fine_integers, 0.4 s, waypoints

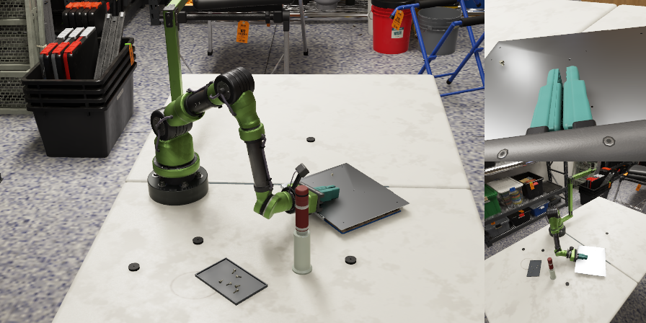R 432 -68 46, 74 64 -19, 66 -75 5, 6. Camera 422 -1718 1019, -12 87 -47, 99 11 -4
43237,-6802,4550,-19960,-8042,-16700,608

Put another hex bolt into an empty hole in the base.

43044,-6773,4255,-19975,-8045,-16604,0
